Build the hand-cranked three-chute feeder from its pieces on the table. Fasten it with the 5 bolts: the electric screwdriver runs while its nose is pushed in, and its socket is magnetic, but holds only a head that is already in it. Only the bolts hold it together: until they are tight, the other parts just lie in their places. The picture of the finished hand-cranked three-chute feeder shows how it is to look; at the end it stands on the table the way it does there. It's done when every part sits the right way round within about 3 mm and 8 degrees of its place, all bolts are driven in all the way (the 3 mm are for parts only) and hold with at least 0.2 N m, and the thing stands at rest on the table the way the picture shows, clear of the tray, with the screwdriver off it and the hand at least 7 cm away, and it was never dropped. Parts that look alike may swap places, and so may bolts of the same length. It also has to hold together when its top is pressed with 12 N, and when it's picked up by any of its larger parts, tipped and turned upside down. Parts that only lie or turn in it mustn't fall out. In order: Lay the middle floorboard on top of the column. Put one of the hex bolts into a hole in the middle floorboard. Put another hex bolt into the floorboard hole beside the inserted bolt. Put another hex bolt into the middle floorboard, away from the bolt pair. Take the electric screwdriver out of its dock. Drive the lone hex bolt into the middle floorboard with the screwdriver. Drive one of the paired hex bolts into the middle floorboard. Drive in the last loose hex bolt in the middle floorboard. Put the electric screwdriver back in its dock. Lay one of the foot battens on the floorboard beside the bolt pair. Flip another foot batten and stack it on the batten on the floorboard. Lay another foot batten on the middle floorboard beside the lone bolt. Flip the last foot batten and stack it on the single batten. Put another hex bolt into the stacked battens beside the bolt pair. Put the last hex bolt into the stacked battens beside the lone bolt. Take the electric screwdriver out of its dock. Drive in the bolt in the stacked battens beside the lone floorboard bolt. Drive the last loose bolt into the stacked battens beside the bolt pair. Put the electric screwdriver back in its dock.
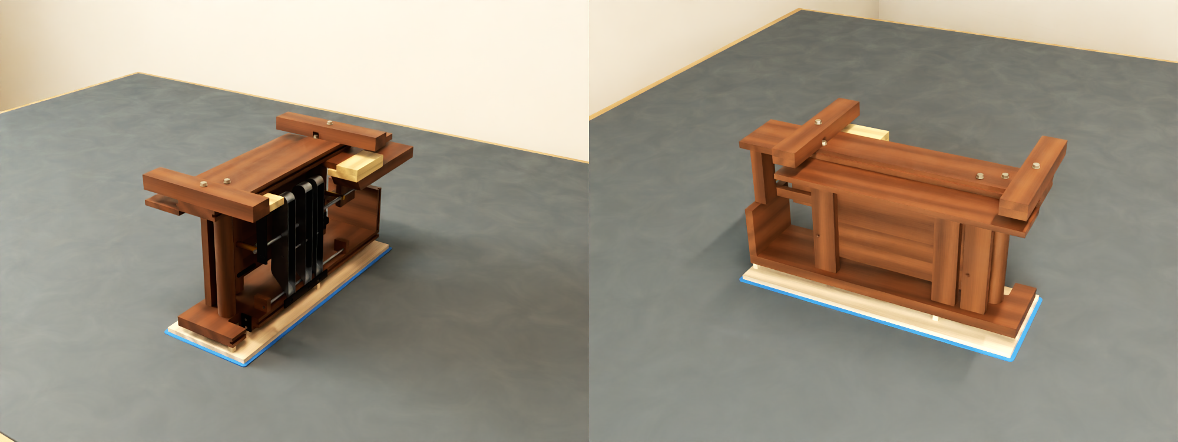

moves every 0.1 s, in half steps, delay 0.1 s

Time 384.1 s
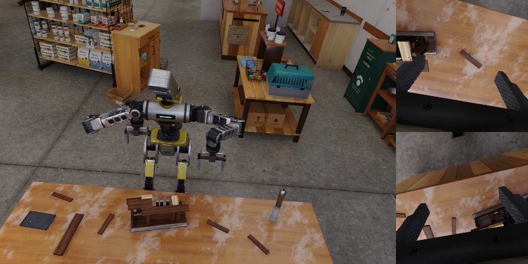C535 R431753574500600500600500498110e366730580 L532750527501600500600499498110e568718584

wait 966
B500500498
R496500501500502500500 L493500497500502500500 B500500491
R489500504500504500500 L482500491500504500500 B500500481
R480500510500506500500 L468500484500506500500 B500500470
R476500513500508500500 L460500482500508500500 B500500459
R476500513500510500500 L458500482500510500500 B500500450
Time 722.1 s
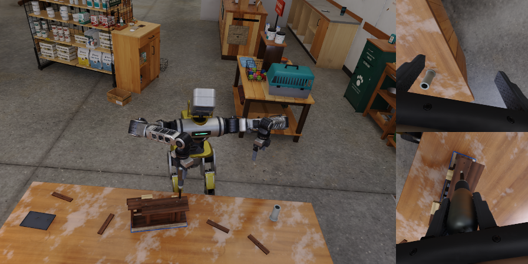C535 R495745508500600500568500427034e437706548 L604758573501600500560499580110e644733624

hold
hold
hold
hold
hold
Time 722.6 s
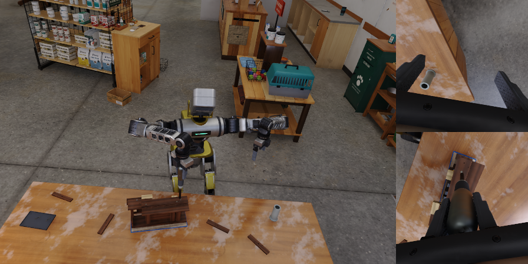C535 R495745508500600500568500427034e437706548 L604758573501600500560499580110e644733624

hold
hold
hold
hold
hold
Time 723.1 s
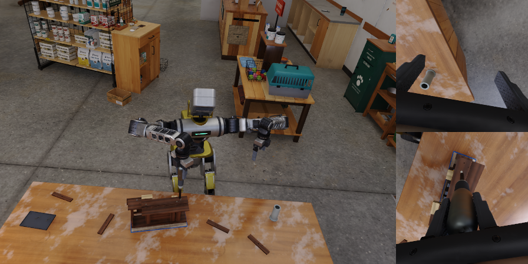C535 R495745508500600500568500427034e437706548 L604758573501600500560499580110e644733624

hold
hold
hold
hold
hold
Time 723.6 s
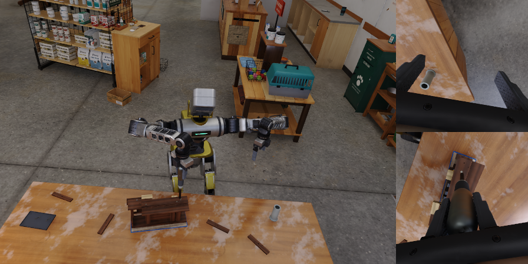C535 R495745508500600500568500427034e437706548 L604758573501600500560499580110e644733624

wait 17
R500498502
R501500504
R503504504
R505506505
R505506505
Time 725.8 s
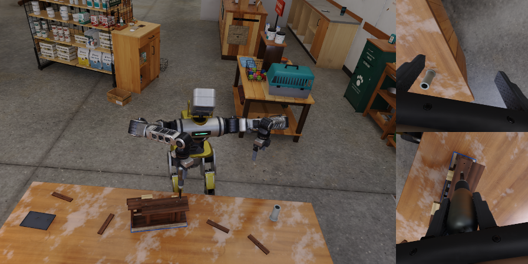C535 R495746508500600500568500427034e437706548 L604758573501600500560499580110e644733624

R503502504
R502500502
hold
hold
hold
hold
